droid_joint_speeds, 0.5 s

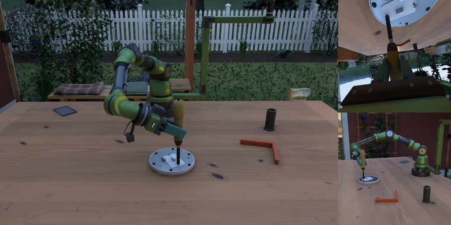R joints 25 62 31 56 -6 110 -150, 514 71 149, -22 85 -48, -97 -25 -1, 32. Camera 1311 31 539, -92 1 -38, 1 100 0

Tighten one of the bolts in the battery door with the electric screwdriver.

[0.00, 0.00, 0.00, 0.00, 0.00, 0.00, 0.00, 1.00]
